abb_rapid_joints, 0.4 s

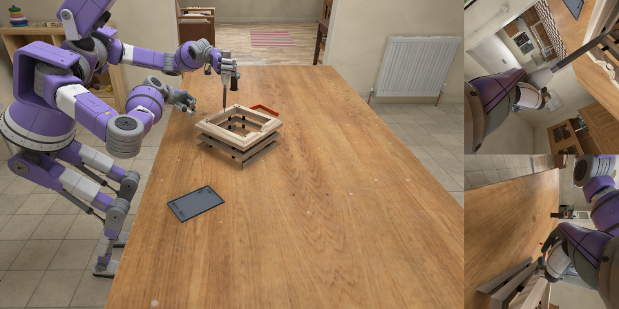R joints 102 39 -83 134 25 -61 -5, 485 17 101, 77 -4 -64, 2 100 -4, 4, tips 18 34 106, 18 61 108, 7 44 74, -10 40 66. L joints 100 26 -54 99 52 -31 -70, 666 -63 300, 96 -27 -9, 26 96 -3, 0, tips 35 -63 103, 20 -37 69, 5 -36 68, -10 -33 63. Torso joints 306. Base. Camera 604 -1086 638, 2 83 -56, 100 -2 1
T_ROB_R: MoveAbsJ [102.4,39.4,-83.3,133.9,25.3,-61.3,-4.7], vmax, fine, tool0;
T_ROB_R: g_MoveTo 3.6;
T_ROB_R: Set_thumb [17.6,33.7,106.4];
T_ROB_R: Set_index [17.9,60.7,108.3];
T_ROB_R: Set_middle [6.7,43.8,74.4];
T_ROB_R: Set_ring [-9.9,39.9,65.7];
T_ROB_L: MoveAbsJ [100.0,25.6,-53.6,99.0,52.5,-30.8,-70.0], vmax, fine, tool0;
T_ROB_L: g_MoveTo 0.0;
T_ROB_L: Set_thumb [35.0,-63.3,103.2];
T_ROB_L: Set_index [19.8,-37.0,68.7];
T_ROB_L: Set_middle [5.0,-36.1,68.2];
T_ROB_L: Set_ring [-9.5,-32.5,63.5];
Set_torso [305.7];
Set_base [0.0,0.0,0.0];

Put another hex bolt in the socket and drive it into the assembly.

T_ROB_R: MoveAbsJ [109.2,39.3,-74.5,132.8,40.8,-82.0,11.8], vmax, fine, tool0;
T_ROB_R: g_MoveTo 3.2;
T_ROB_R: Set_thumb [17.6,33.4,106.5];
T_ROB_R: Set_index [17.9,60.6,108.2];
T_ROB_R: Set_middle [6.6,43.9,74.6];
T_ROB_R: Set_ring [-9.9,39.9,65.6];
T_ROB_L: MoveAbsJ [101.0,5.7,-51.3,82.8,23.5,-39.0,-59.2], vmax, fine, tool0;
T_ROB_L: Set_thumb [34.6,-65.2,101.5];
T_ROB_L: Set_index [21.0,-44.9,57.8];
T_ROB_L: Set_middle [6.0,-46.1,58.2];
T_ROB_L: Set_ring [-10.8,-42.6,51.6];
Set_torso [303.4];
